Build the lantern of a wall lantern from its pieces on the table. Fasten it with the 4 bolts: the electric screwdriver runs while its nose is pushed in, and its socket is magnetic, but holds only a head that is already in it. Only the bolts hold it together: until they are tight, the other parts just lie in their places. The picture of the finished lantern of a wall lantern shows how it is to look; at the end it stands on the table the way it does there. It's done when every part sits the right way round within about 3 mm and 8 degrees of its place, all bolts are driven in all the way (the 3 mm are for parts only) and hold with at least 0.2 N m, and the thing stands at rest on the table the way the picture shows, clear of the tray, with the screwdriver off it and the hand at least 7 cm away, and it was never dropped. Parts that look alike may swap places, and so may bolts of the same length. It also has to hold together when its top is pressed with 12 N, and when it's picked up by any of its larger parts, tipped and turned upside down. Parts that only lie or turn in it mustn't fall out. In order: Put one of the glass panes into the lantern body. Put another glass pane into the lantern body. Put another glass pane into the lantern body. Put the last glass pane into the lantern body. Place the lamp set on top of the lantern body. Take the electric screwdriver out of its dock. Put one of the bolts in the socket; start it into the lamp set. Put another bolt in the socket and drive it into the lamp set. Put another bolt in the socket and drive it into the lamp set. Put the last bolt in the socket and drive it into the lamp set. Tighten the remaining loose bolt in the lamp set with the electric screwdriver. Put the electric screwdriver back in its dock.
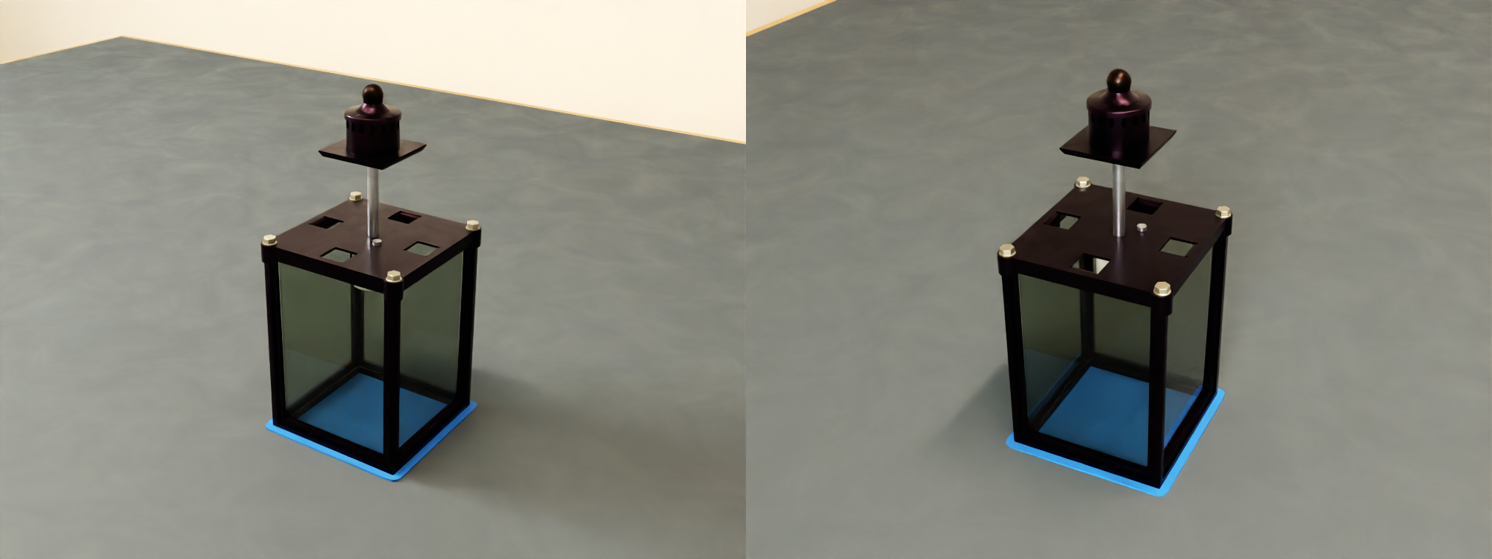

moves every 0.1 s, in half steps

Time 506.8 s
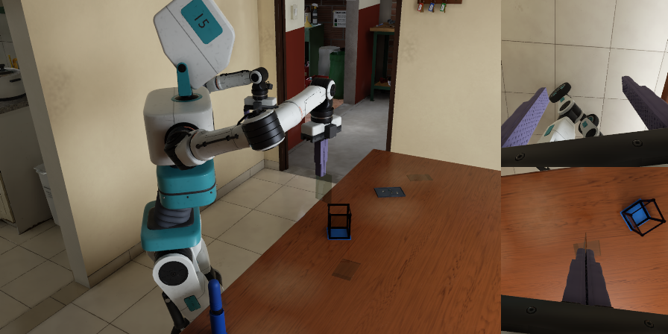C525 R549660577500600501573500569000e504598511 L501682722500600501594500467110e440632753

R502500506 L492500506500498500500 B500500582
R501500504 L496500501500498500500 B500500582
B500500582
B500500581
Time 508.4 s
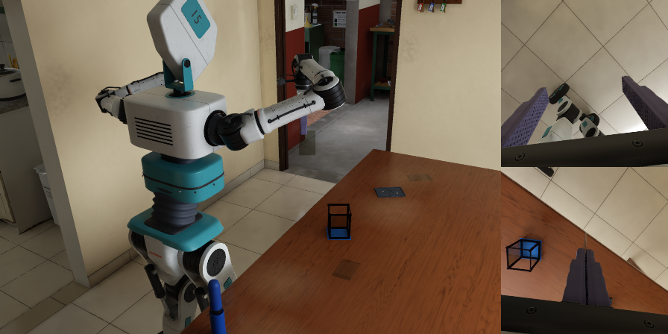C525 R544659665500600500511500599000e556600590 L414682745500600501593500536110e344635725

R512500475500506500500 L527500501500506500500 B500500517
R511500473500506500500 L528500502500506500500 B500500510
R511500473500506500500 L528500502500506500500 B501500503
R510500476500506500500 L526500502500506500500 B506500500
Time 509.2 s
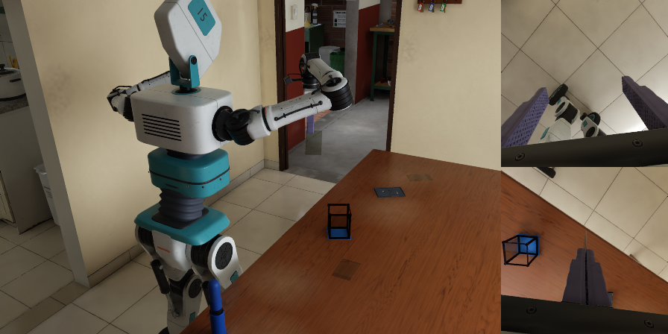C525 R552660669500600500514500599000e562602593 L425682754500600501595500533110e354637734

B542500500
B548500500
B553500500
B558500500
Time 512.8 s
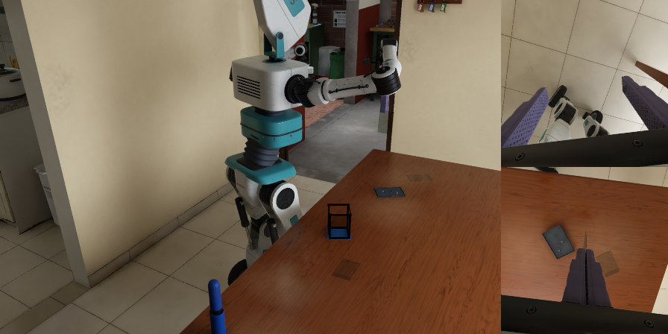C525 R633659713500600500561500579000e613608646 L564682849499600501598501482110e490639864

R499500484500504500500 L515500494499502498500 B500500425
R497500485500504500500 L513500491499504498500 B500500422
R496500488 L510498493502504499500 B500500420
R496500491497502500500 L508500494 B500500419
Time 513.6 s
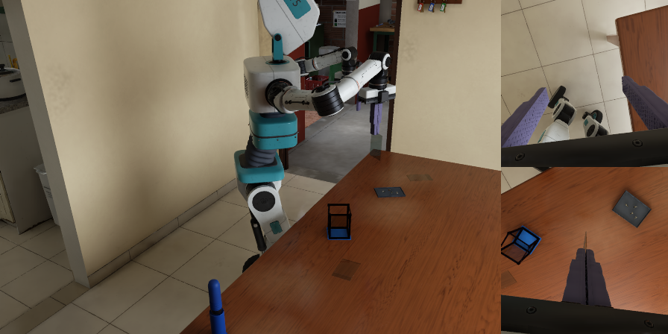C525 R607660652500600500593500537000e556610603 L616682804500600501576501435110e559639853

R502500503 L498500501 B500500420
R503500505 L498500504499498498500 B500500422
R503500505500498500500 L496500505 B500500425
R506500505 L496500508500498500500 B500500428
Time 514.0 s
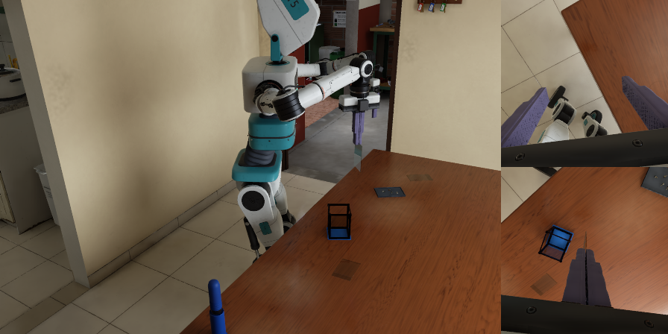C525 R586660631500600500599499515000e525610595 L629682777500600501559500419110e586639838

R509500509498498501500 L495500511500498500500 B500500431
R511500509498496501500 L495500513500496500500 B500500436
R513498508500496500500 L494500516 B500500441
R516498509500496500500 L497500519500496500500 B500500446
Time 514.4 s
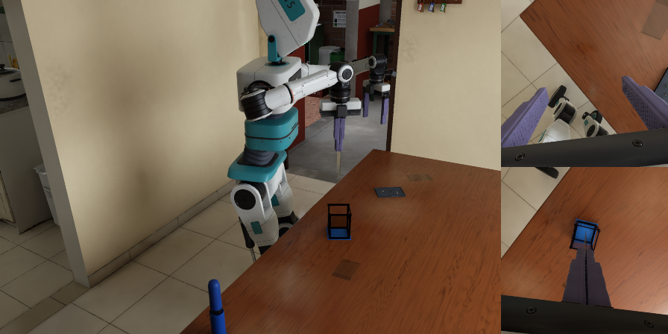C525 R568659619500600500600500498000e500608595 L635682756500600501544501410110e605639823

R517500510500496500500 L497500519500496500500 B500500451
R517500510500496500500 L497500519500496500500 B500500457
R518500509500494500500 L496500522500494500500 B500500463
R521500510500494500500 L497500524500494500500 B500500470
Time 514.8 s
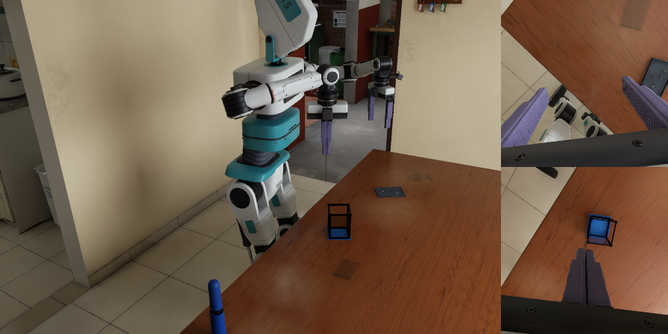C525 R557660614500600500599500490000e486606597 L637682744500600501537501407110e615639813

R524500510500494500500e521484505 L497500527500494500500 B500500477
R525500512500494500500 L497500527500494500500 B500500483
R525498512500494500500 L498500528500494500500 B500500490
R525498512500494500500 L498500528500494500500
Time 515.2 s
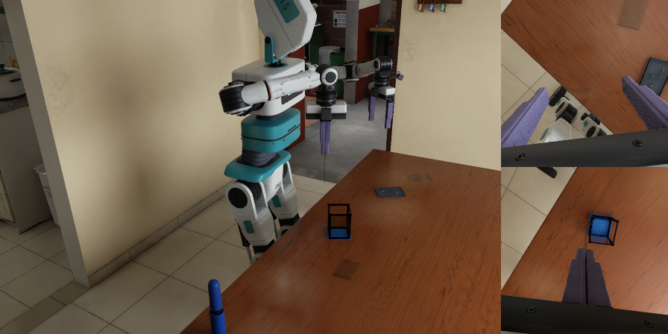C525 R558659614500600500599500490000e484603599 L637681744501600501537500407110e616638812

R524500510499494498500 L498500526500494500500
R517500507 L498500518
R508500504500498500500 L497500509
R503500500 L500500503
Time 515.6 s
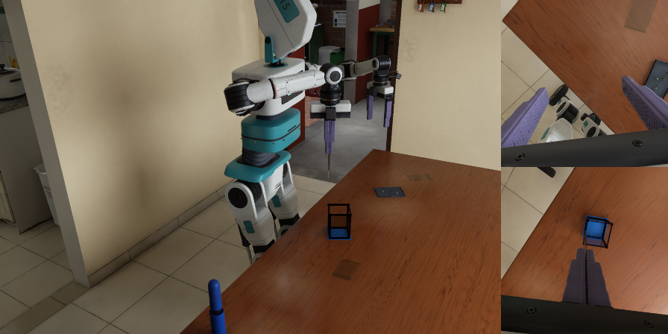C525 R561660616500600500600500492000e488602599 L636682748501600501539500408110e614638816

L501500502
L501500502500498500500
L500500500
R500500500
hold
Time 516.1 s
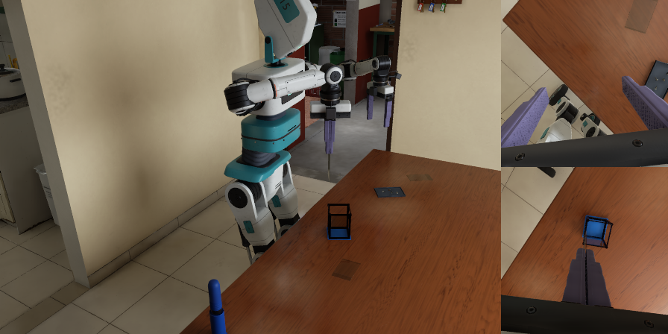C525 R561660616500600500600500492000e488602599 L637682748501600501539500408110e614638816

hold
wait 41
R500504500
R506518501500500503500
R511534502502500506500
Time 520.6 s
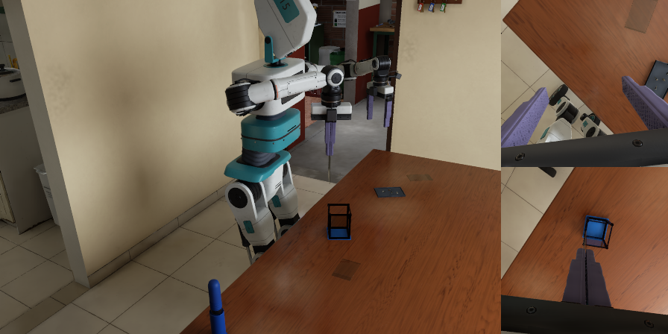C525 R562662616499600500600501492000e489603599 L636682748501600501539500408110e614638816

R514548502501500509500
R517558503502502510500
R518566502501502512500
R522570500501500512500
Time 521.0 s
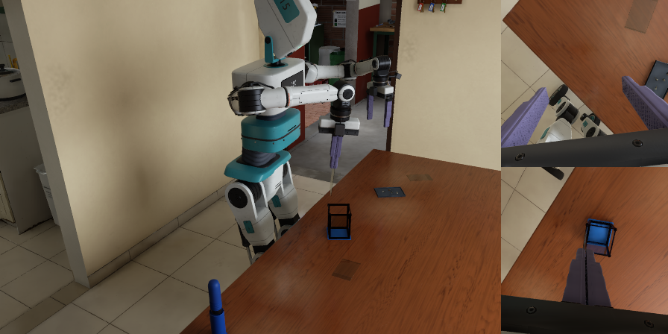C525 R565676616490599501599510492000e497605599 L637682748501600501539500408110e614638816

R517564500502500510500e544512504
R513554501500500507500
R508542501500500503500
R506530501
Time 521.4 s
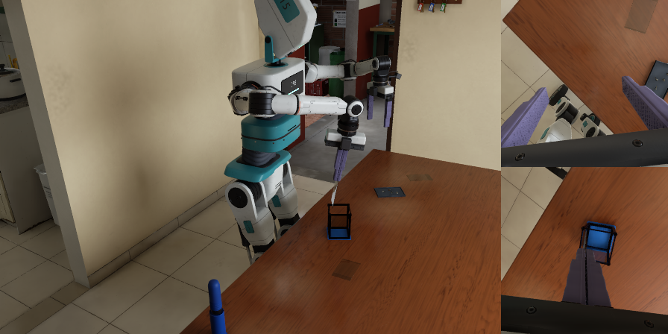C525 R568687616485599502598516492000e505608600 L637682748501600501539500408110e614638816

R502514499
R500504500
hold
hold
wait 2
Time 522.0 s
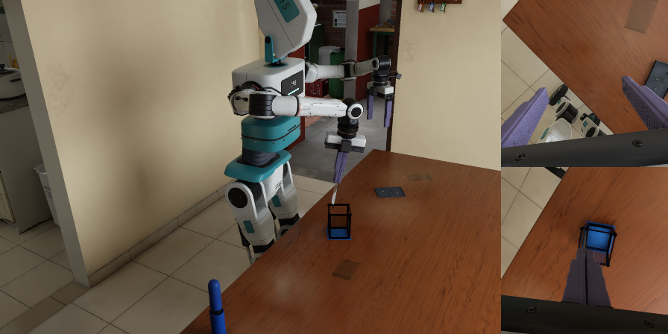C525 R568688616485599502599515492000e505609599 L637682748501600501539500408110e614638816

hold
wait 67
R499506498500500503500
R499518498
R500528497498500504500
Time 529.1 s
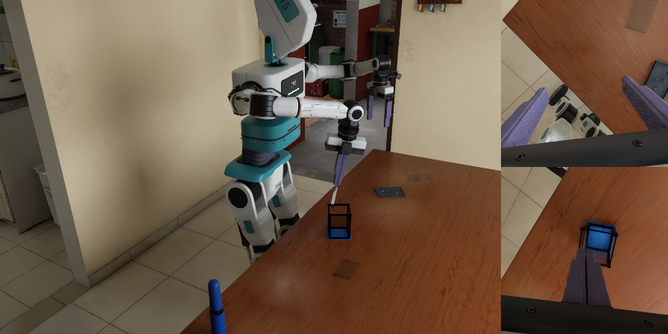C525 R568691616484599502598517492000e506610599 L637682748501600501539500408110e614638816

R502534496498500504500
R506542498499500506500
R506552501500500507500
R507560503501500509500
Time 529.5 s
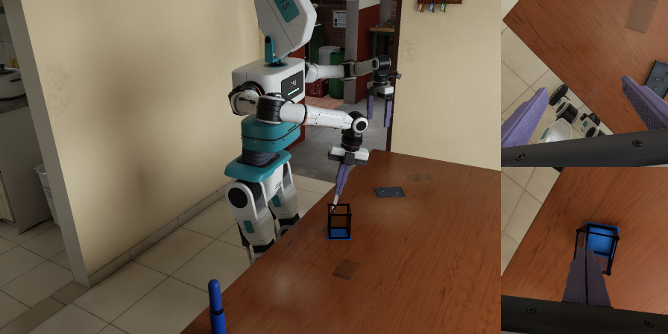C525 R569701616478598501597522491000e511614600 L637682748501600501539500408110e614638816

R507562503501500509500
R506556501500500507500
R503546498499500506500e526516509
R500534497500500503500
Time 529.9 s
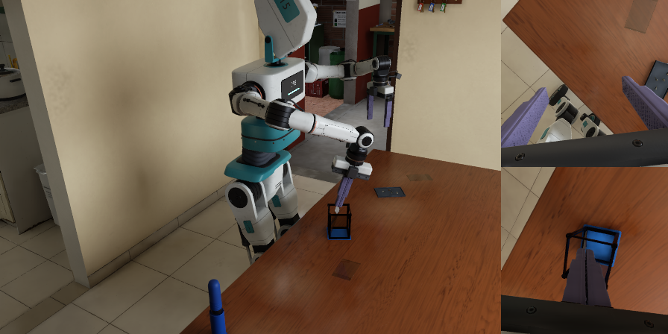C525 R570713616472596502596528491000e519619602 L637682748501600501539500408110e614637816

R496526501
R494520499
R494514499
R496508501
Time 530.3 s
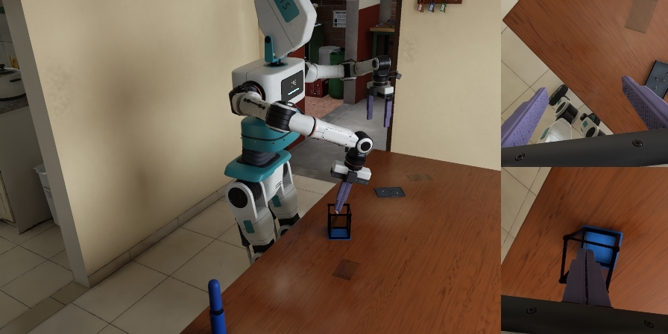C525 R569716616473596501596527491000e519621602 L637682748501600501539500408110e614637816

R493508500
R491510501
R491512501
hold
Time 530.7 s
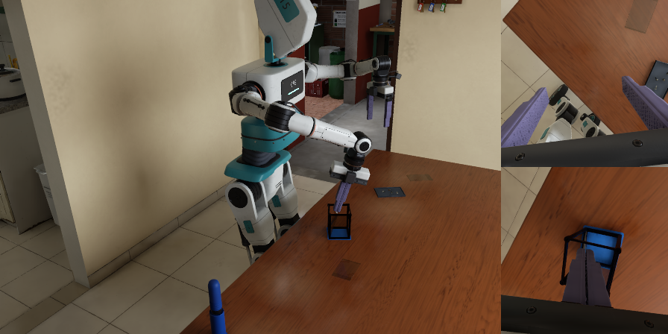C525 R568717616473596501596527491000e519621602 L637682748501600501539500408110e614637816

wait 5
R497508500
R499506498
R500502497
R496502498
